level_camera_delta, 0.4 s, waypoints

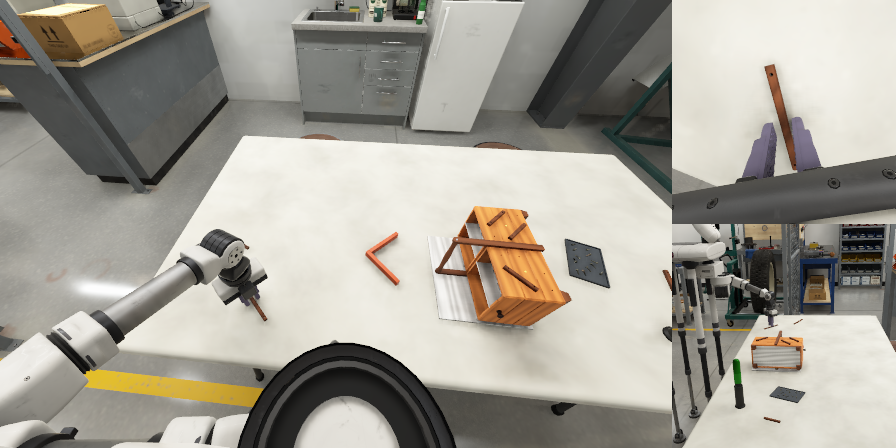R -225 638 294, 0 100 0, 76 0 65, 19. Base. Head 5 49. Camera 662, 0 76 65, 100 0 0

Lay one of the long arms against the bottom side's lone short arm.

R500511500500499500500 B500500500
